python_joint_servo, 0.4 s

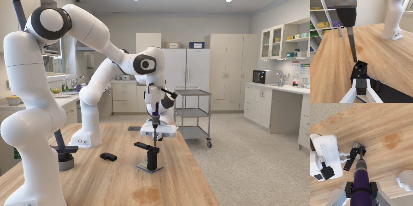R joints -9 -7 44 126 6 60 51, 477 -62 323, -1 0 -100, -35 -94 0, 30. L joints -24 37 49 127 63 50 35, 482 7 148, -32 -89 -33, -94 35 -2, 0. Camera 425 -1118 524, 5 99 -16, 100 -5 0
right.servo_j([-0.163, -0.125, 0.761, 2.197, 0.108, 1.046, 0.891])
right.gripper.move(0.030)
left.servo_j([-0.424, 0.650, 0.861, 2.210, 1.103, 0.878, 0.617])
left.gripper.move(0.000)

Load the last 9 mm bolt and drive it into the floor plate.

right.servo_j([-0.155, -0.154, 0.745, 2.148, 0.119, 1.116, 0.836])
right.gripper.move(0.000)
left.servo_j([-0.535, 0.436, 0.839, 2.338, 1.021, 0.938, 0.580])
left.gripper.move(0.017)
